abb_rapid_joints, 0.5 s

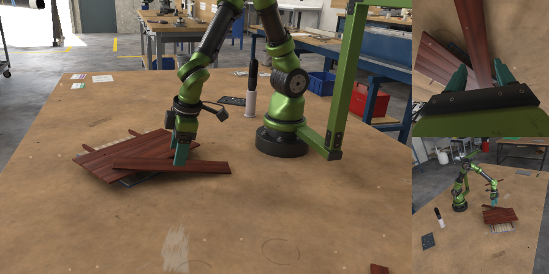R joints -8 23 23 117 -47 53 41, 354 126 71, 14 -20 -97, 4 98 -20, 63. Camera 472 911 459, -22 -89 -40, -97 23 2
MoveAbsJ [-7.7,22.8,23.5,117.0,-47.3,53.1,41.0], vmax, fine, tool0;
g_MoveTo 62.5;

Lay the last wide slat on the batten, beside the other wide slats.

MoveAbsJ [-8.6,25.3,21.9,117.9,-49.3,49.7,44.7], vmax, fine, tool0;
g_MoveTo 56.5;
